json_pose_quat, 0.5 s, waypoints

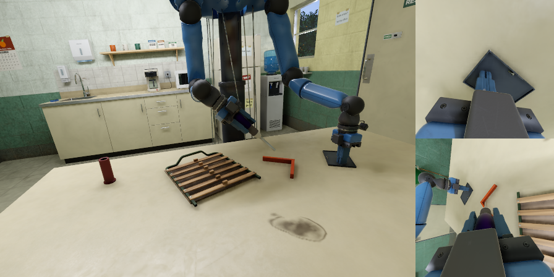R 496 -3 194, 14 75 -65, 50 -62 -61, 38. L 485 378 16, 2 -3 -100, -99 -16 -1, 2. Base. Camera 1224 -130 412, -94 -4 -33, -2 100 -8
{"right": {"position": [0.496, -0.003, 0.194], "rotation": [0.384, -0.883, -0.208, -0.170], "gripper": 0.038}, "left": {"position": [0.485, 0.378, 0.016], "rotation": [0.006, 0.761, -0.649, 0.016], "gripper": 0.002}, "base": [0.000, 0.000, 0.000]}

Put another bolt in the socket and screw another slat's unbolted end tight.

{"right": {"position": [0.496, -0.003, 0.195], "rotation": [0.385, -0.883, -0.208, -0.171], "gripper": 0.029}, "left": {"position": [0.484, 0.371, 0.038], "rotation": [0.017, 0.795, -0.606, 0.002], "gripper": 0.000}}
